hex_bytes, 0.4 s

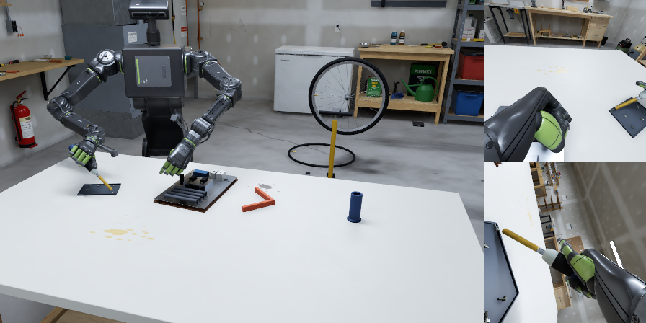R -628 613 1485, -43 59 -68, 47 -50 -73, 0, tips 65 97 78, 21 30 73, 5 29 62, -11 28 58, -27 37 70. L -300 618 1491, -62 77 15, 11 -10 99, 0, tips 21 -44 80, 17 -47 124, 6 -44 74, -10 -40 66, -22 -38 60. Base. Camera 1476, 0 36 93, 100 0 0

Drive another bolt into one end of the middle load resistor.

86D65D9137F09ABA94FEA800800800800800800800800800800800800800800800800800800800800800FFF800800800800800800800800800800800800800800800800800800
